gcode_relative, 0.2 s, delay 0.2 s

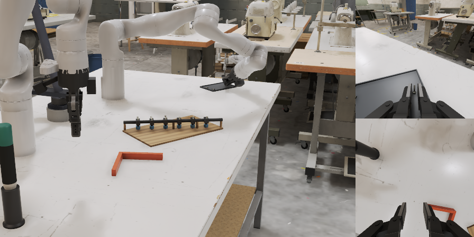R 349 -481 931, 0 -1 -100, -45 89 -1, 34. L 483 694 786, -53 66 -54, 78 62 0, 11. Camera 946 -1486 1326, -30 90 -31, 95 32 1

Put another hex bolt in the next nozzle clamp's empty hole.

T2 G91 G1 X-0.1 Y0.7 Z1.0 A0.0 B0.0 C0.0 S5.2
